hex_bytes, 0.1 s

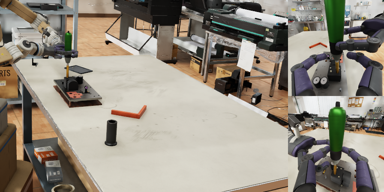R -335 479 1952, 70 16 70, 70 1 -71, 27, tips 0 -22 146, 0 21 146. L -333 513 1964, 48 18 -86, -87 0 -49, 48, tips 0 34 132, 0 -31 130. Base. Camera 1457, 3 33 94, 100 -8 0

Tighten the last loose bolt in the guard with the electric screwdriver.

82B8027FA800800800E768008008008008008007F180B76D8008008009FB800800800800800800800800800
